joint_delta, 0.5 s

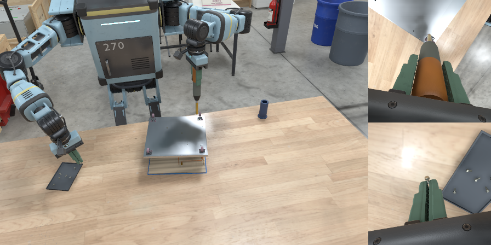R joints 95 39 -105 75 -80 60 12, 540 -244 88, -1 22 -97, 34 -91 -21, 2. L joints 105 56 -79 112 -85 100 -22, 431 272 324, 0 -1 -100, -98 -18 0, 34. Torso joints 486. Base. Camera 1445 56 927, -77 12 -62, 18 98 -4

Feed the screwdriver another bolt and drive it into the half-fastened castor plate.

R463539597618564467137498 L508405539467552442572466 T501 B500500500
